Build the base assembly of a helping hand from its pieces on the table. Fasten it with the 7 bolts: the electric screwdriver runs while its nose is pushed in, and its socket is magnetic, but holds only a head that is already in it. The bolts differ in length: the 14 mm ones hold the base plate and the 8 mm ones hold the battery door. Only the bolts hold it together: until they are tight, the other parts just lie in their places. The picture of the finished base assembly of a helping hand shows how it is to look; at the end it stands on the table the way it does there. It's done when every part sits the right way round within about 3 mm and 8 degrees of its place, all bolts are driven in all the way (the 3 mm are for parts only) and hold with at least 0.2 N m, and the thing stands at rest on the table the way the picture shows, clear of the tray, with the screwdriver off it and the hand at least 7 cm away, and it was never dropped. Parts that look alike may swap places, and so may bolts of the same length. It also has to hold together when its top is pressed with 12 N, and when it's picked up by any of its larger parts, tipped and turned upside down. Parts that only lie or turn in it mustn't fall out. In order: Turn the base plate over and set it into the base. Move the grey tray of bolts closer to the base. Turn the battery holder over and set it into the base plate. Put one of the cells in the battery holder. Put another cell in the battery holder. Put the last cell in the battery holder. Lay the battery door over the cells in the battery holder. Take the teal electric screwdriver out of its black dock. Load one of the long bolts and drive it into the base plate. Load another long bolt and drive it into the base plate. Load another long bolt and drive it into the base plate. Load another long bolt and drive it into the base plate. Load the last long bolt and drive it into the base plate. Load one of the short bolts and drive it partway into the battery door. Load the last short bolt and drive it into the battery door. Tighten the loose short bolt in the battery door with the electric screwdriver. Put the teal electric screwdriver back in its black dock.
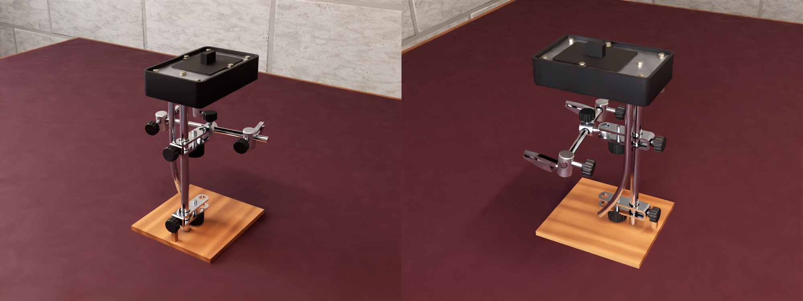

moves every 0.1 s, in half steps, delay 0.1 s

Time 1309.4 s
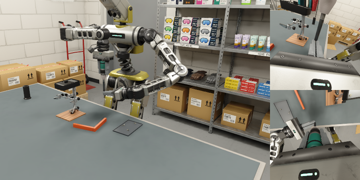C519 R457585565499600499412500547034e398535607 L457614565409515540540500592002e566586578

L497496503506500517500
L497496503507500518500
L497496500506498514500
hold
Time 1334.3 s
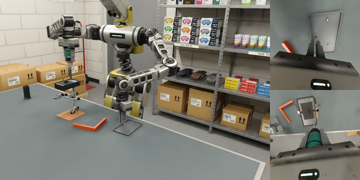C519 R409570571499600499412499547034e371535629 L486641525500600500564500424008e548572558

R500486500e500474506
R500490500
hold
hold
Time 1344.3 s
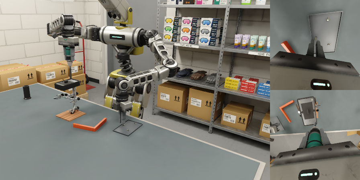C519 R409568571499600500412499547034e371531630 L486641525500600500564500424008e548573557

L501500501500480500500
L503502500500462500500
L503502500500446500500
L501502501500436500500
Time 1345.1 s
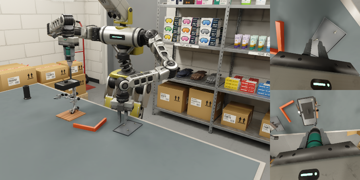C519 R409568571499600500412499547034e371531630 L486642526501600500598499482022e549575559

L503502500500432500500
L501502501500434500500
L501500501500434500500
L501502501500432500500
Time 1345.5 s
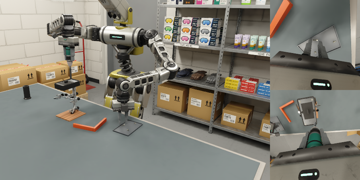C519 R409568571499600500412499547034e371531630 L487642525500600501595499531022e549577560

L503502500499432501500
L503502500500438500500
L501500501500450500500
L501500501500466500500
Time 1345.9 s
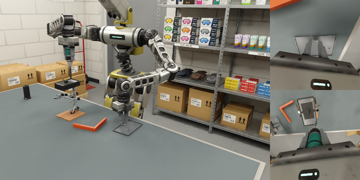C519 R409568571499600500412499547034e371531630 L487643525500600500570500571022e550578561

L500500500
hold
hold
hold
hold
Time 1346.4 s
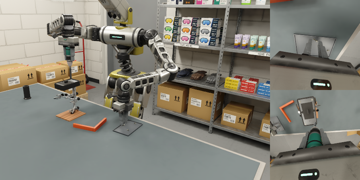C519 R409568571499600500412499547034e371531630 L488643526500600500563500578022e550579561

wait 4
L500504500
L500508500499500499500
L500510500
L500508500
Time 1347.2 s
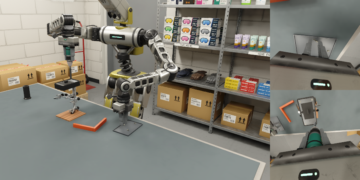C519 R409568571499600500412499547034e371531630 L487644525500600500563500578022e549579561

L500508500
L500508500
L500510500
L501508501
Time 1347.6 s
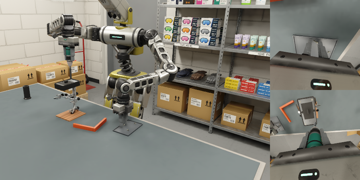C519 R409568571499600500412499547034e371531630 L487646525500600500563500578022e549580561

L501508501
L501506501
L500500500
hold
hold
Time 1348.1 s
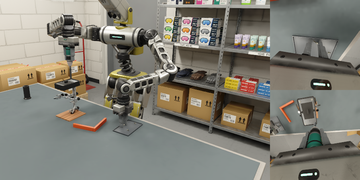C519 R409568571499600500412499547034e371531630 L487646525500600500563500578022e549580562

hold
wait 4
L501500501500500500497
hold
L500500500500500500497
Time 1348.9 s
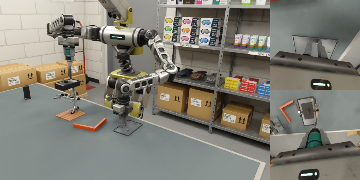C519 R409568571499600500412499547034e371531630 L487646526500600500563500578019e549580562

L500500500
L500500500500500500497
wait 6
L500496500
L500492500500498500500
L501488499500492500500
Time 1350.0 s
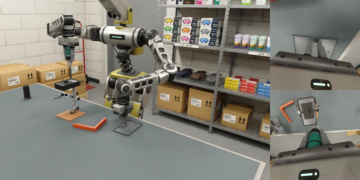C519 R409568571499600500412499547034e371531630 L487646526501600500563500578016e549580562

L501490499500482500500
L504492498500466500500
L504496498500454500500
L507500498500448500500
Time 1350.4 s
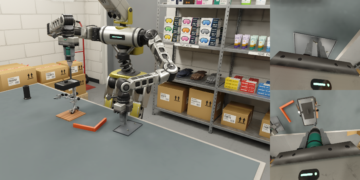C519 R409568571499600500412499547034e371531630 L488644525501600500551500586016e549579561

L506502500500448500500
L506500497500448500500
L504500498500450500500
L504502499500454500500
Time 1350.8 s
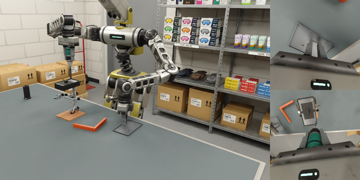C519 R409568571499600500412499547034e371531630 L489644525501600500515500599016e550581562

L504504498500464500500
L503506500500480500500
L500508500
L500508500
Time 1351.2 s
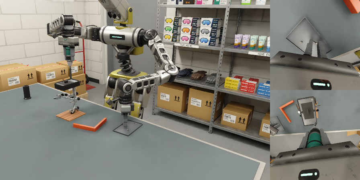C519 R409568571499600500412499547034e371531630 L490645525501600500489500599016e550582563

L500506500
hold
hold
hold
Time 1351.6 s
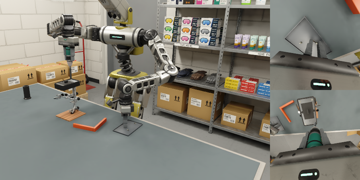C519 R409568571499600500412499547034e371531630 L490646525501600500489500599016e550582563

hold
hold
L500500500500500500504
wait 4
L500496500
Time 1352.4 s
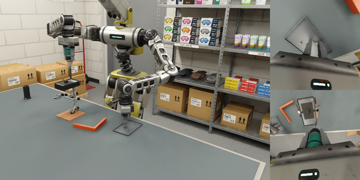C519 R409568571499600500412499547034e371531630 L490646525501600500489500599020e550582563

L501494501500500500497
L501490499500506500508
L501488499500516500497
L500486497500530500500
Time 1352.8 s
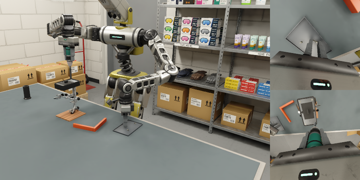C519 R409568571499600500412499547034e371531630 L490645525501600500492500600018e550582563

L499490499500544500497
L499494499500554500500
L499496499500562500500
L499496499500564500500
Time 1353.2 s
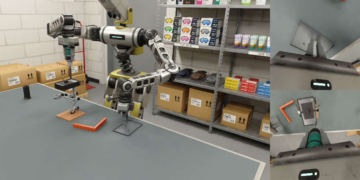C519 R409568571499600500412499547034e371531630 L490643524501600500526500597011e550580562

L499498499500564500500
L499498499500564500500
L500498497501564501503
L499498499501564501500
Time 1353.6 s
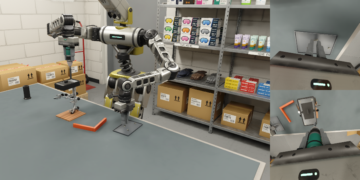C519 R409568571499600500412499547034e371531630 L489642524501600500567500574011e550577561

L499498499500564500497
L499498499500564500500
L499498499500564500500
L500498497500564500500
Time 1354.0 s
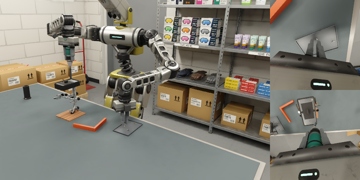C519 R409568571499600500412499547034e371531630 L489642523500600500594500535011e551575559

L499498499500564500500
L499498499500558500500
L499498499500548500503
L501498499500534500500
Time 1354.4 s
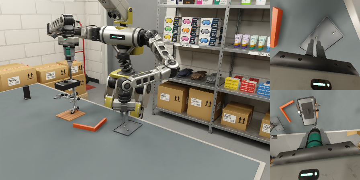C519 R409568571499600500412499547034e371531630 L489641523500600500600500491012e550574558

L500498500500522500497
L500498500500512500500
hold
hold
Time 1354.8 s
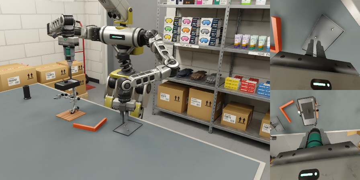C519 R409568571499600500412499547034e371531630 L489641523500600500597500477011e550573558

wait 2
L500500500500500500503
hold
L500500500500500500497
hold
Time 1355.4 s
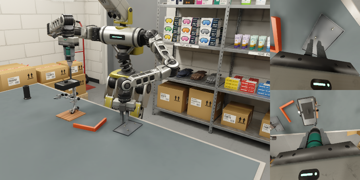C519 R409568571499600500412499547034e371531630 L489641523500600500597500477014e550573558

hold
hold
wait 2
L500500500500500500503
hold
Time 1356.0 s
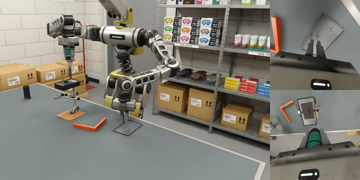C519 R409568571499600500412499547034e371531630 L489641523500600500597500477013e550573558

L500500500500500500497
hold
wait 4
L500500500500500500503
hold
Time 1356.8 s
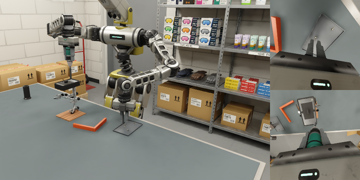C519 R409568571499600500412499547034e371531630 L489641523500600500597500477011e550573558

hold
L500500500500500500497
hold
hold
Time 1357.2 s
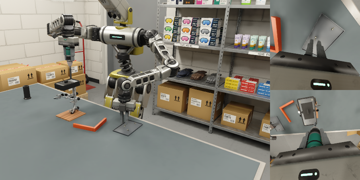C519 R409568571499600500412499547034e371531630 L489641523500600500597500477011e550573558

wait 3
L501500501500500500503
hold
L500500500500500500497
hold
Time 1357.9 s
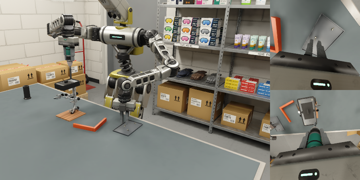C519 R409568571499600500412499547034e371531630 L489641523500600500597500477014e550573558

hold
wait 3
L500500500500500500503
hold
L500500500500500500497
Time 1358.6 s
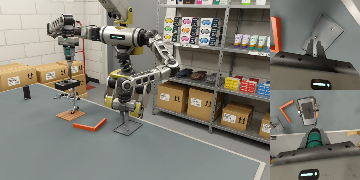C519 R409568571499600500412499547034e371531630 L489641523500600500597500477014e550573558

hold
L500504500
L500508500500498500500
L500510500
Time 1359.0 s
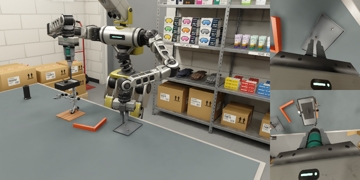C519 R409568571499600500412499547034e371531630 L489641523500600500597500477011e550573558

L500510500
L499510501500500500503
L499510501
L500510500e497510506
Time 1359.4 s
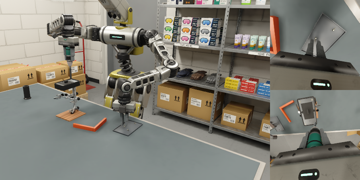C519 R409568571499600500412499547034e371531630 L489644523500600500597500478012e549574558

L500510500500500500497
L500508500
L500508500
L500508500
